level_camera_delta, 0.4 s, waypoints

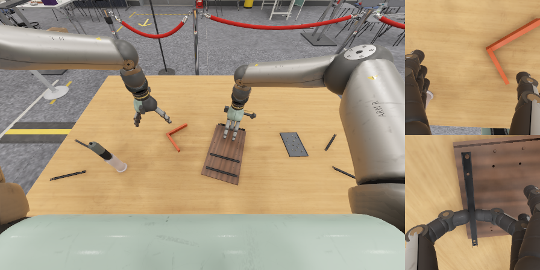R 162 596 469, -1 100 -5, -30 -5 -95, 4, tips 0 -12 129, 23 77 145, 0 9 131, -23 78 145. L -236 498 430, 0 100 0, 100 0 0, 126, tips 0 76 145, 23 -74 147, 0 -74 147, -23 -74 147. Base. Head 0 55. Camera 631, 0 82 57, 100 0 0

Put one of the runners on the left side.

R501506500500500501496t500504498i500501500m500494496r500500499 L500500500
